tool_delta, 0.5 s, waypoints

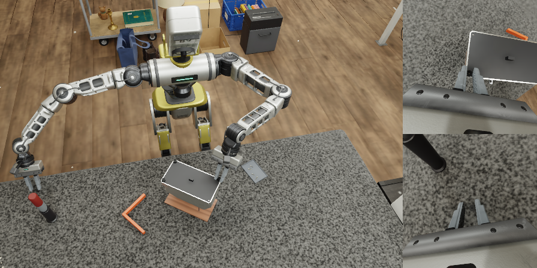R -719 1274 655, 11 86 -49, -98 1 -19, 25. L 101 1095 616, -25 86 -43, -87 0 50, 14. Base. Camera 1316, 2 79 61, 100 -3 0

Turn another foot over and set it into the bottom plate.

R498500503500500500500 L500500500500500500496 B500500500
